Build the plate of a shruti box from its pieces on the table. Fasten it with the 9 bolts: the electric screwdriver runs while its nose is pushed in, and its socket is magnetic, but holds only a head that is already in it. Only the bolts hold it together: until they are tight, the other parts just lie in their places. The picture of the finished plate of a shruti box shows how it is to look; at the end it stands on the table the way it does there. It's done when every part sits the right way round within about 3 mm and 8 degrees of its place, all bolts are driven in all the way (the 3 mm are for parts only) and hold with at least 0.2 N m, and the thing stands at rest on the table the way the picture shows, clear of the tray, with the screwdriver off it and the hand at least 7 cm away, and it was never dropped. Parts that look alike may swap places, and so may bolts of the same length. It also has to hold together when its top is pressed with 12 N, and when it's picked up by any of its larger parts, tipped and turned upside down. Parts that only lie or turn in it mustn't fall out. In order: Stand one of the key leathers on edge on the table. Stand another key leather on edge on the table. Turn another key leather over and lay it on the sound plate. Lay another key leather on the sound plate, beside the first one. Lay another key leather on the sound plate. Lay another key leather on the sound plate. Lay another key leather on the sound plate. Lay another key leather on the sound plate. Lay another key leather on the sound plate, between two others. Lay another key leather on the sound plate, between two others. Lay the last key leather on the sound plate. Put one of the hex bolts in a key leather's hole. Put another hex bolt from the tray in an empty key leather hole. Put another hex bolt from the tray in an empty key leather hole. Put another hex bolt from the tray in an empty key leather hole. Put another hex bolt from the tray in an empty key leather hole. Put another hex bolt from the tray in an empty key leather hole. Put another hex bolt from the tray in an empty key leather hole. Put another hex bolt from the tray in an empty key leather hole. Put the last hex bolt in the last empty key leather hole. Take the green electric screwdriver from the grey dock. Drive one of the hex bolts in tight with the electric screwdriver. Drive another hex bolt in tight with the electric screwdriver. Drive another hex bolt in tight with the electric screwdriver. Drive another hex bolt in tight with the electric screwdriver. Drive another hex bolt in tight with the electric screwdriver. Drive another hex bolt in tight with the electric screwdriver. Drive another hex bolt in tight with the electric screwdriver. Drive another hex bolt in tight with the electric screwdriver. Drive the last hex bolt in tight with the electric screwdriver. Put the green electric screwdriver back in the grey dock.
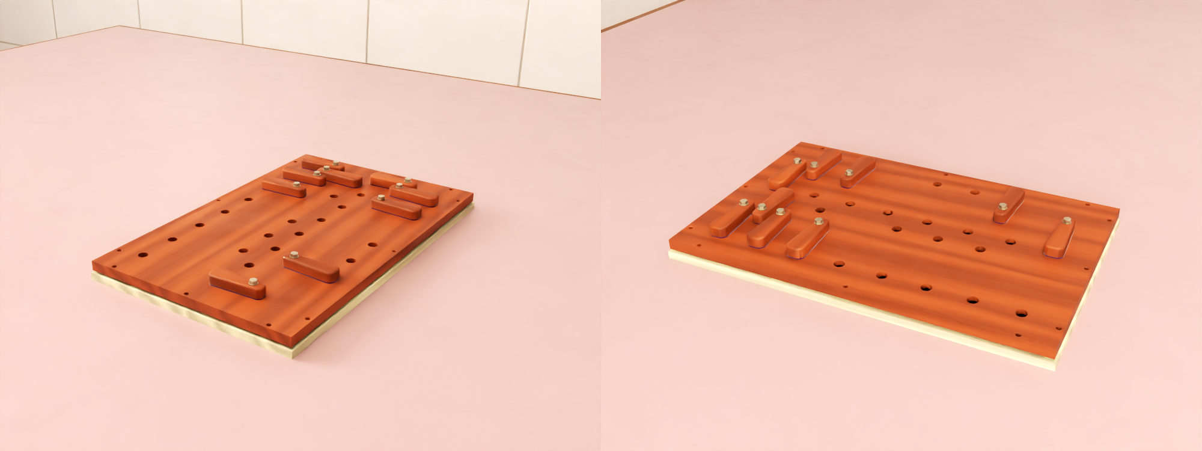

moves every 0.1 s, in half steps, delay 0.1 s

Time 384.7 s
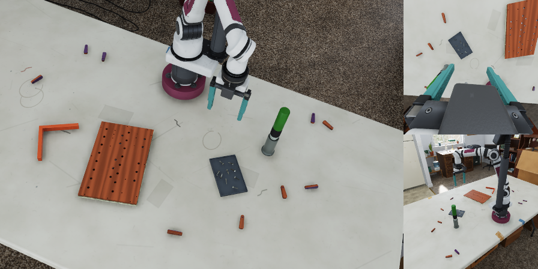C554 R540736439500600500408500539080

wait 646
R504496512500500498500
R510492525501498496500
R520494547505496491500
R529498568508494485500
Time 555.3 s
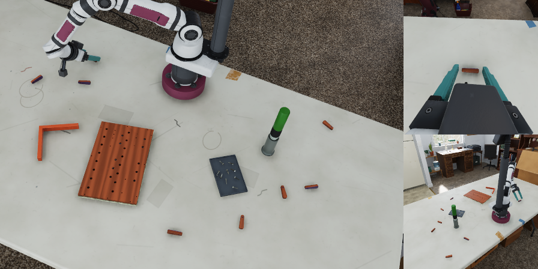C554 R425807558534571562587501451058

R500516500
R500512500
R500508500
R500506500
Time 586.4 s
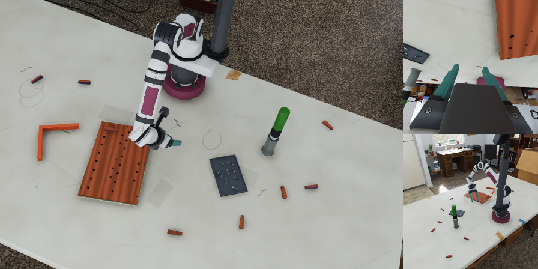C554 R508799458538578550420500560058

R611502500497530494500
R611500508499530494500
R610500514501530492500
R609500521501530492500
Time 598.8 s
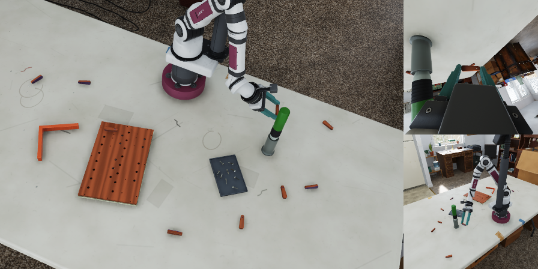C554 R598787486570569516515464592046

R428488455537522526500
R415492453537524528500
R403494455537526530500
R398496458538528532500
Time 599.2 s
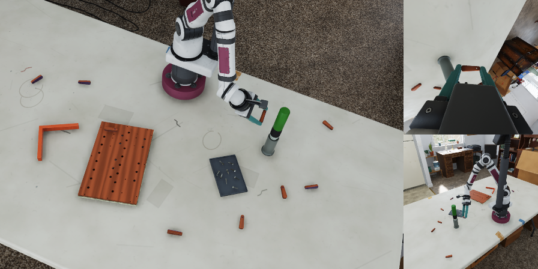C554 R582784476561576524537446576046

R395498463536528533500
R393500467532526533500
R392500471530524534500
R389498476529524532500
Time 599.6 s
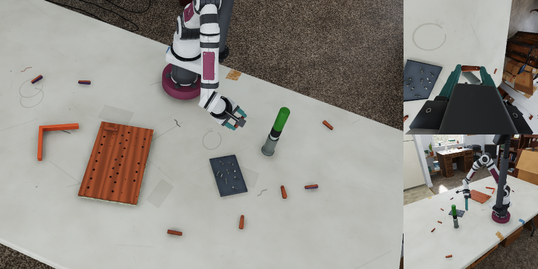C554 R560783468549581532563441551046

R388500482528524532500
R388502486525522530500
R387502488523522531500
R387504492523522531500
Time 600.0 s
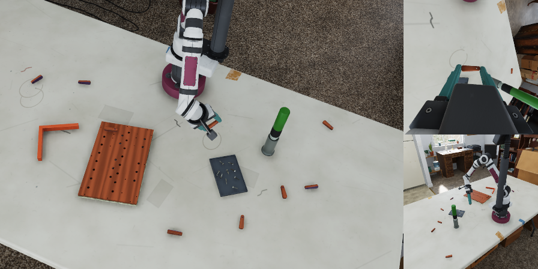C554 R537783464539583540581448528046

R386506496521520531500
R387508500519520531500
R387510502519520531500
R388512506517520532500
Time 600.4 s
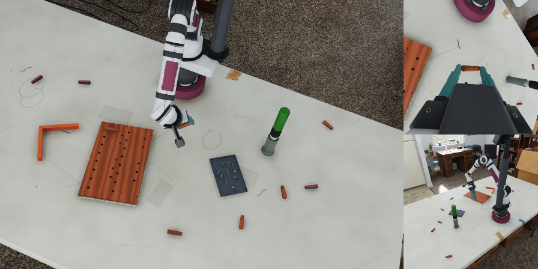C554 R516784463530584546592462510046

R386518510517518530500
R388522512515518530500
R393532513515518530500
R399540516513516528500
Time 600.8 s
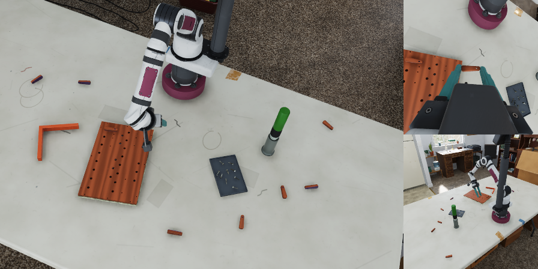C554 R490788464519583552598483490046

R415554516510512523500
R433564511507510519500
R457562507504506513500
R480548503501502508500
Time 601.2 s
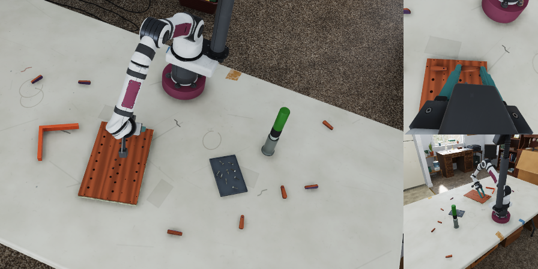C554 R474800467513581557598498480046

R494526501
R498510500
R500502500500500500500
hold
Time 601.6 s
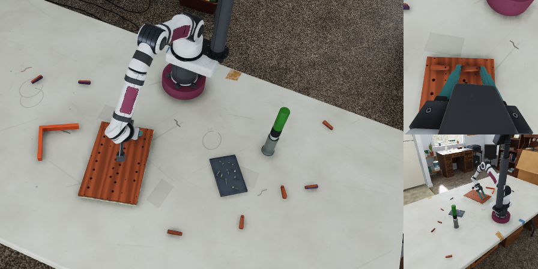C554 R473804467511581557598501480046

hold
R500500502
hold
hold
hold
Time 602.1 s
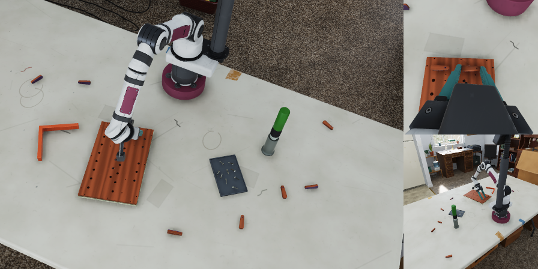C554 R473804467511581557598501480046

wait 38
R498506500
R498510500
R500510498
R500508498498500500500
hold
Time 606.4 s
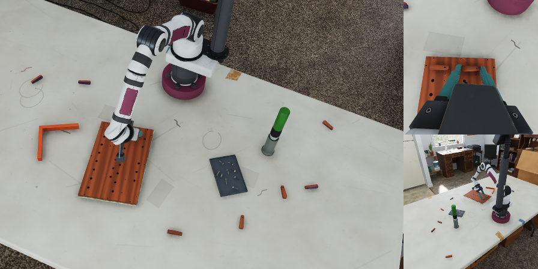C554 R473806468511581557598501480046

R500502500
R500502500
hold
R500502500
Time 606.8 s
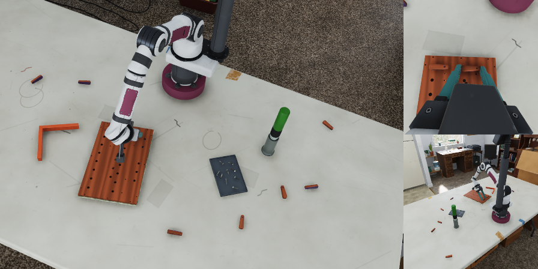C554 R473807467511582557598501480046

R500502500500500500514
R500502500500500500507
hold
hold
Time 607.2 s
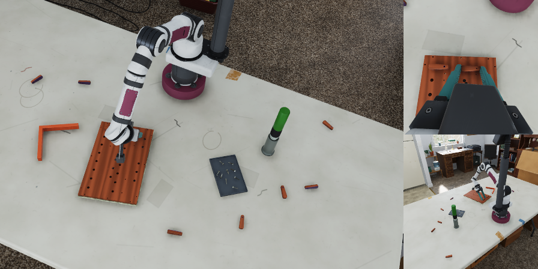C554 R473807467511582557598501480052

hold
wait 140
R500490500
R500474502
R490466512492504489500
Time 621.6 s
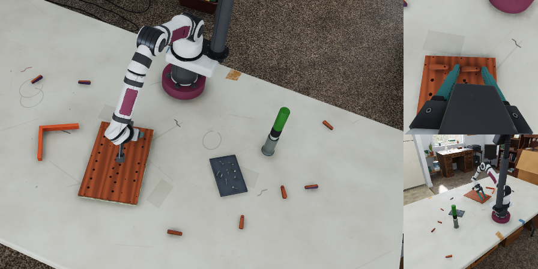C554 R473806467511582557598501480053

R472466525482508475505
R454474540470510464500
R444482552459512460500
R439490561451514463500
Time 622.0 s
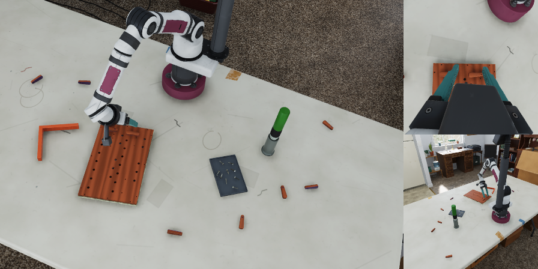C554 R466799473530586541595478476058

R437494563446516468500
R436498565442514477500
R436500567437514488500
R437502571437514500500
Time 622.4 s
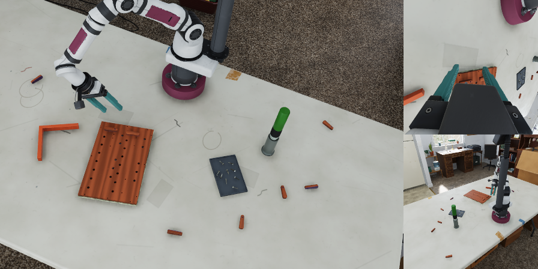C554 R454798485550586506585452480058

R435502573439514510500
R436504577443514522500
R438506579446514531500
R441506583452514542500
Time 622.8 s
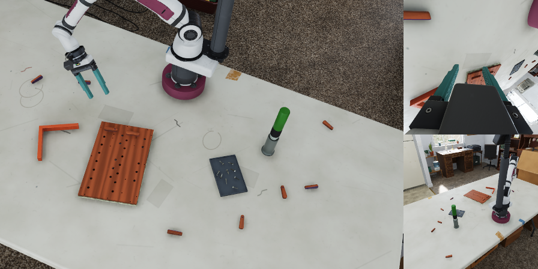C554 R439799502541580457588452495058

R441508585459512549500
R443514582470510552500
R448522579478508552500
R463528561488506540500
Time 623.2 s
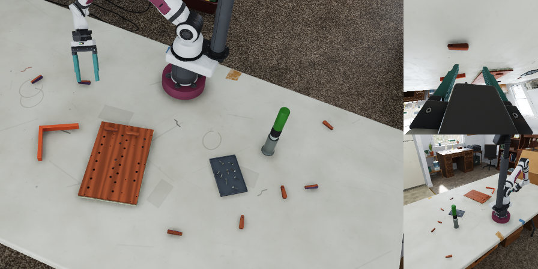C554 R427801519510573432599484496058

R479530534496504523500
R490522514498502511500
hold
hold
